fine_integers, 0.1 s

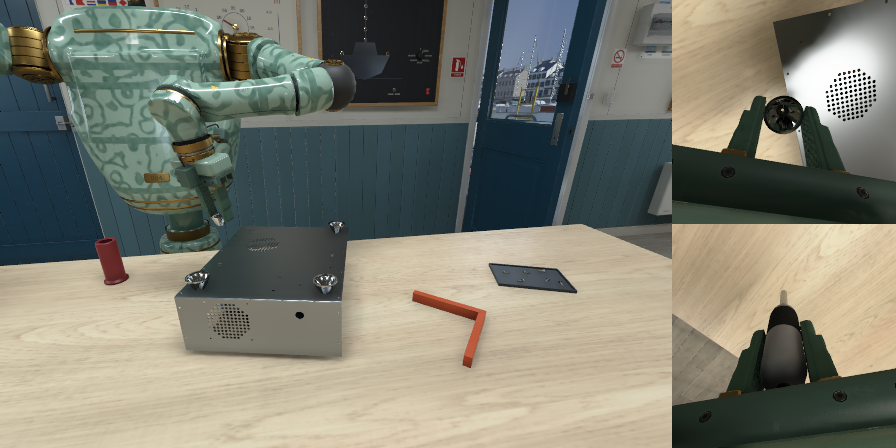R 430 -244 330, 1 0 -100, 54 84 0, 31. L 353 183 166, -17 15 -98, 61 79 2, 35. Base. Camera 979 330 364, -93 13 -35, 15 99 -1
42958,-24430,33035,8838,30086,8,3137,35303,18290,16579,-9377,-27787,-1286,3481,0,0,0

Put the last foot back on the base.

42944,-24406,33138,8836,30079,-14,32,32103,21383,16437,-8894,-27748,-1323,2989,1,-22,-1
